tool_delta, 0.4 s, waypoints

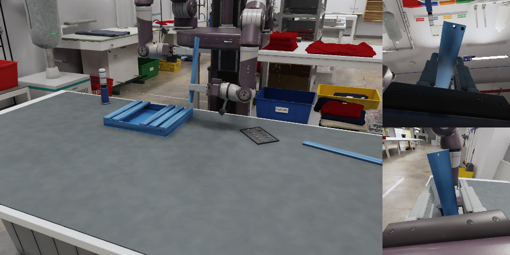R 7 225 1358, 92 0 -39, -38 -26 -89, 50. L 11 361 1317, -92 -1 39, -38 -26 -89, 32. Base. Camera 532, 0 38 92, 100 0 0

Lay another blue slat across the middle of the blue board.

R500499510 L500500500500500500490
